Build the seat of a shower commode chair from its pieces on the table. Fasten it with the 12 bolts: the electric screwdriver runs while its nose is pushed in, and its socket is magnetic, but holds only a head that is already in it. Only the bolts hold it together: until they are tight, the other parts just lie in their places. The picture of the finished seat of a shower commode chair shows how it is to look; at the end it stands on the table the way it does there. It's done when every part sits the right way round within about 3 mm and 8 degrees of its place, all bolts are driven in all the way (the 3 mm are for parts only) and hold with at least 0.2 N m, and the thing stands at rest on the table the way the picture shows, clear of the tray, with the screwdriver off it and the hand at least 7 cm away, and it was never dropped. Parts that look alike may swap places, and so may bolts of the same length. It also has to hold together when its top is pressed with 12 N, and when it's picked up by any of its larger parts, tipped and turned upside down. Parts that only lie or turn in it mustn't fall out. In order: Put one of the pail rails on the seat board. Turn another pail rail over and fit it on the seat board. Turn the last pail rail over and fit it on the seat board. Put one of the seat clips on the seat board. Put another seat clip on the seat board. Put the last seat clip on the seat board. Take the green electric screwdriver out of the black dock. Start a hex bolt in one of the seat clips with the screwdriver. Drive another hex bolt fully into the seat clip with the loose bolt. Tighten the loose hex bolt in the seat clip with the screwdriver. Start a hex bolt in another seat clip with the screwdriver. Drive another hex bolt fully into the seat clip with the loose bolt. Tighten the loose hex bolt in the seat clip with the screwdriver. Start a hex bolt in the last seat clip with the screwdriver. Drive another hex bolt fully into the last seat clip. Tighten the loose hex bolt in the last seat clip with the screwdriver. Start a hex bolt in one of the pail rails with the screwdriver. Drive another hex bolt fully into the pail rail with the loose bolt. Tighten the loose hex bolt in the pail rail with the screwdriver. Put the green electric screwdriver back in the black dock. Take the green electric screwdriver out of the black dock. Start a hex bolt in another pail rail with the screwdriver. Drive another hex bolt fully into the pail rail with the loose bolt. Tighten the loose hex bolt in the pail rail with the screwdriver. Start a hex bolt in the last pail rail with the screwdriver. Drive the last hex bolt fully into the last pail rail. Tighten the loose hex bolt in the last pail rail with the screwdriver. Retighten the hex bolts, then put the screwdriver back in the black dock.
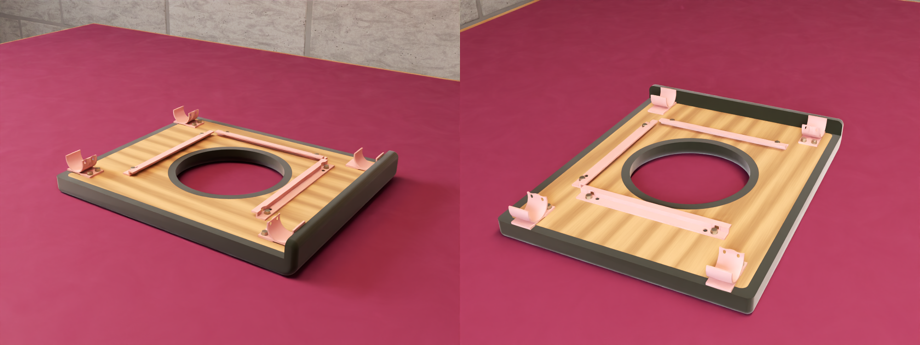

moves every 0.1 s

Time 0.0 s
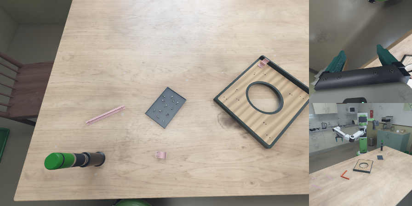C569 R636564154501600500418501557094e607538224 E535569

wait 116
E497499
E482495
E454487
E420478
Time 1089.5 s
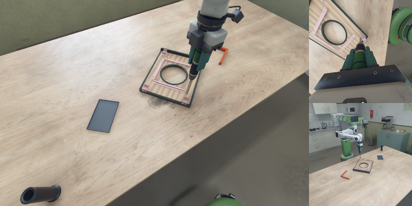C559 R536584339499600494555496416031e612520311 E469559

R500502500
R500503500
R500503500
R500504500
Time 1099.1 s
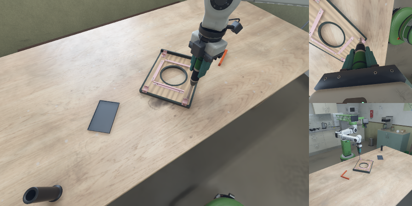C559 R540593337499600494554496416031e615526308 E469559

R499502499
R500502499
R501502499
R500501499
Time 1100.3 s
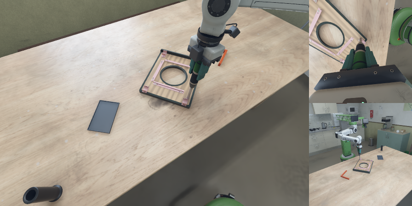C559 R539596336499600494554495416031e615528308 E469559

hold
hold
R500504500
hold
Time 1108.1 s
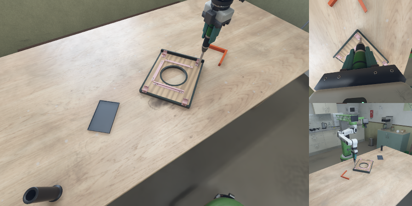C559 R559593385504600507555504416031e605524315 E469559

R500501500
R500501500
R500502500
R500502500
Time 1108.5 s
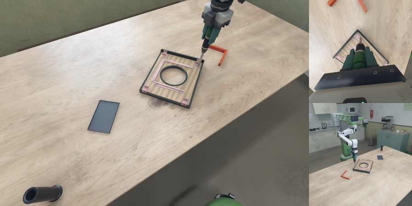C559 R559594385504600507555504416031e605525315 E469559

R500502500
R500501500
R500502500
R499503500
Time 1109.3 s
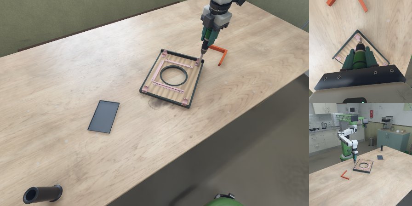C559 R559596385504600507555504416031e604526315 E469559

R500506500
hold
hold
hold
hold
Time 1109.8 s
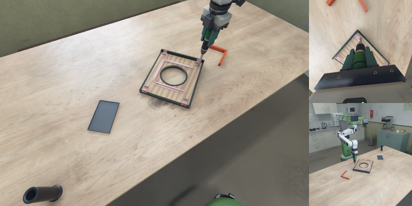C559 R559596385504600507555504416031e604526315 E469559

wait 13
R500503499
R499501499
R497500499501500498500
R492501497502501494500
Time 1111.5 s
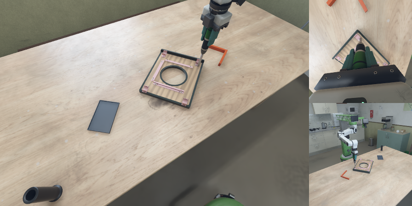C559 R559596385505600508555504416031e604525315 E469559

R486502495504501489500
R479504493506500484500
R475506492507500481500
R474508491507500479500e459495517
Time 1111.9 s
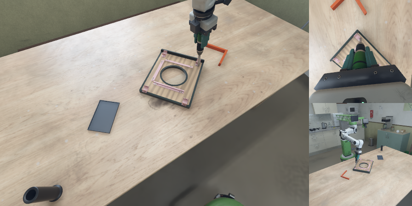C559 R551597382527595515554498416031e594520320 E469559

R477509492506500482500
R483508495505500487500
R490504497503500492500
R496496498502500496500
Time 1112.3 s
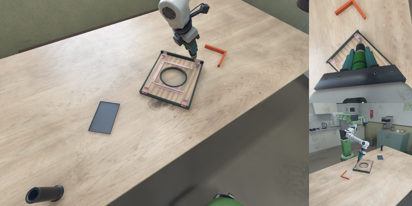C559 R538599378547586521553492415031e574520324 E469559

R500488499500500500500
R503482501499500504500
R508482504497500509500
R516482508494500516500
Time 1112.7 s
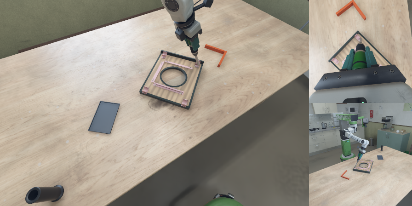C559 R539593379541589520553494415031e579517322 E469559

R522483510493500521500
R525485511493499523500
R522488509494499520500
R516493507496500514500
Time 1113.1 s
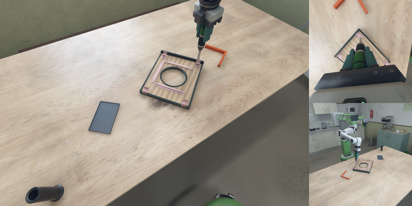C559 R548588383512599510554502416031e595519316 E469559

R509496504498500508500
R504498501499500504500
hold
R500499500
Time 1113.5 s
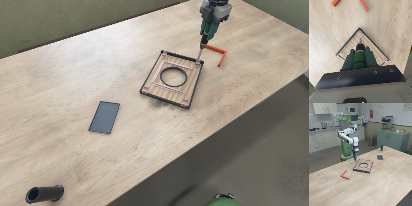C559 R551587384504600508554505416031e598521314 E469559

hold
hold
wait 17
R499500500
hold
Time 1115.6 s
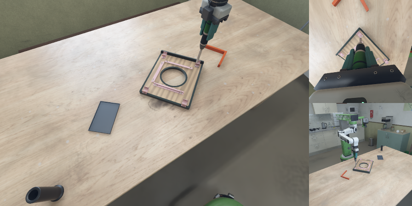C559 R551587384504600508554505416031e598521315 E469559

R500502499
R500503499
R500504499
R500504499
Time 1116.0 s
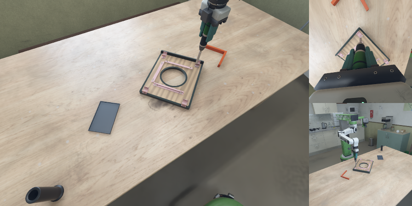C559 R551589384504600508554504416031e598522315 E469559

R501504499
R500504499
R500504500
R500504500
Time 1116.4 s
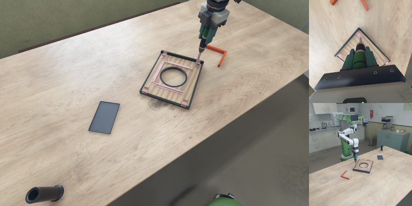C559 R551591384504600508554504416031e598523315 E469559

R501502500
R500501500
R500500500
R500500501
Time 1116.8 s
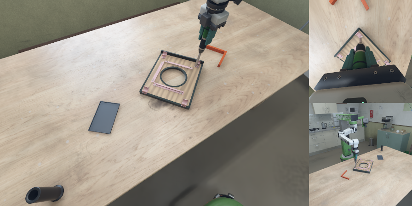C559 R551592384504600508554505416031e598524315 E469559

R501501501
R500503501
R500503500
R500502500
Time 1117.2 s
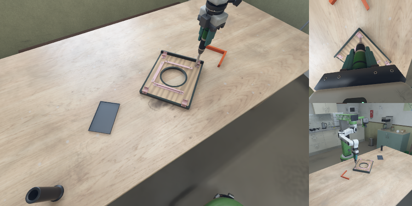C559 R551594384504600508554505416031e597525315 E469559

R501501499
R500502499
R500503500
R500505500
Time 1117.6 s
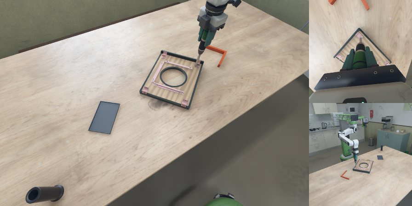C559 R551595385504600508554504416031e597525315 E469559

R500506500
R500506499
R500506500
R500505500
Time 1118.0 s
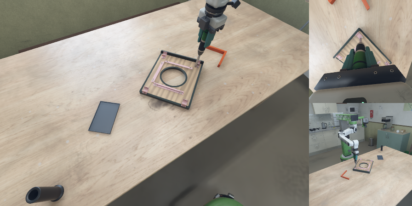C559 R551596385504600508555504417031e597526315 E469559

hold
hold
hold
hold
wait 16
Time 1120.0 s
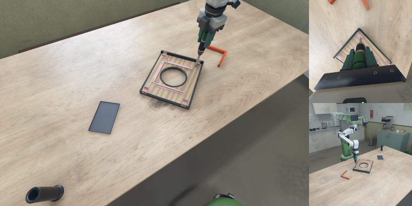C559 R551596385505600508554504416031e597526315 E469559

hold
hold
hold
hold
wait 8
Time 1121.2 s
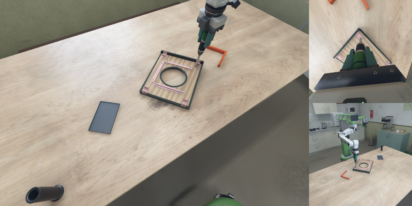C559 R551596385505600508554504416031e597526315 E469559

hold
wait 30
R500503499
R500501498
R502500495503499502500
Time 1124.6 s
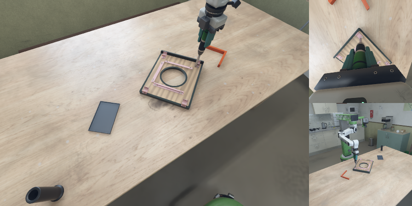C559 R551595384504599509554505416031e597526315 E469559

R505501491506499504500
R510504485511500507500
R514507479516500510500
R516509476518499511500
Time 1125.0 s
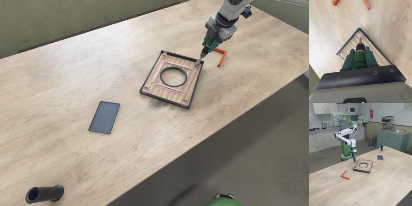C559 R555596377492596529553528420031e613527304 E469559

R515510477518499511500
R511509482514500508500
R507505487509500505500
R504499493504500503500
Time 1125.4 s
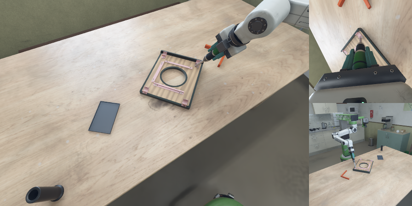C559 R560599370482587546549549428031e627534287 E469559

R502492497
R498481503497500499500
R496472509494500497500
R493461517488500494500
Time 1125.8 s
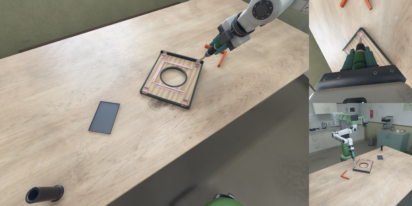C559 R559591372484590540550542424031e626530289 E469559

R490453523481500491500
R486451527478500490500
R485456527478500490500
R488466522482500491500
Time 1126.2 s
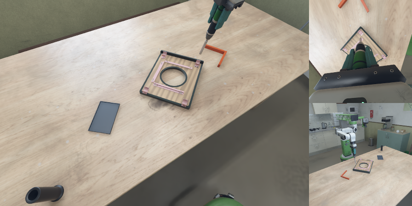C559 R553572383497600509554509416031e606514309 E469559

R491475516488500494500
R496485510494500496500
hold
hold
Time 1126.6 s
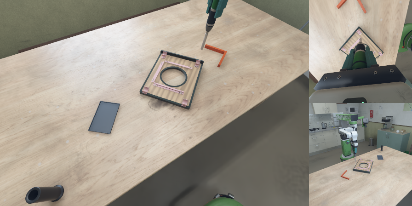C559 R552567387502600501555500416031e593510316 E469559

hold
hold
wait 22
R499498499
R495499495500497500500
